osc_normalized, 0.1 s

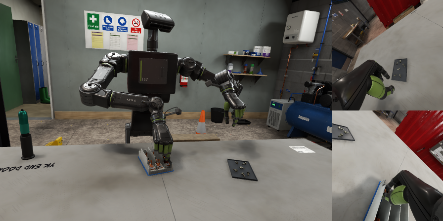R 505 4 45, -1 1 -100, 99 14 0, 0, tips 15 39 125, 16 58 126, 7 44 66, -10 42 59, -21 41 53. L 455 316 174, 0 -1 -100, -97 -25 0, 11, tips 15 -28 125, 15 -65 126, 6 -44 74, -10 -40 65, -22 -39 59. Base. Camera 1237 -176 441, -94 22 -25, 21 98 6

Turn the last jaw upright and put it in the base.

[0.006, -0.001, -0.006, 0.000, 0.000, 0.000, 1.00, 0.000, 0.000, 0.000, 0.000, 0.000, 0.000, 0.000, 0.000, 0.000, 0.000, 0.000, 0.000, 0.000, 0.000, 0.000, 0.000, 0.000, 0.000, 0.000, 0.000, 0.000, 0.76, 0.000, 0.000, 0.000, 0.000, 0.000, 0.000, 0.000, 0.000, 0.000, 0.000, 0.000, 0.000, 0.000, 0.000, 0.000, 0.000, 0.000, 0.000]
